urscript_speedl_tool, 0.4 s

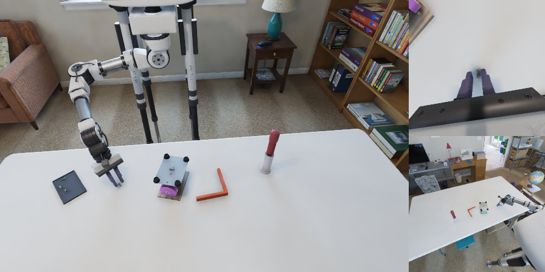R -375 830 598, 30 91 -28, -70 1 -72, 19. Base. Camera 851, -1 69 73, 100 1 0

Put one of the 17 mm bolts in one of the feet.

speedl(in_tool([-0.004, 0.000, -0.008, 0.00, 0.70, 0.01]), a=5)
rq_move(210)
set_base([0.000, 0.000, 0.000])
